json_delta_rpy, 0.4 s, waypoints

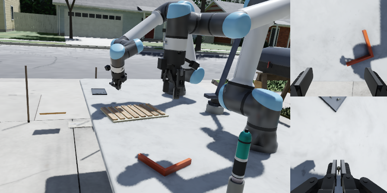R 529 -236 99, -18 -56 -81, -77 -43 47, 6. L 480 399 231, 0 0 -100, -1 100 0, 85. Camera 846 1185 443, -31 -91 -26, -95 31 7

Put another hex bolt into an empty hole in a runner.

{"right": {"position": {"x": -37.4, "y": 142.3, "z": -3.4}, "rotation": {"roll": -19.7, "pitch": -17.1, "yaw": 6.6}, "grip": 0.00}, "left": {"rotation": {"roll": -0.1, "pitch": 0.0, "yaw": 0.0}}}
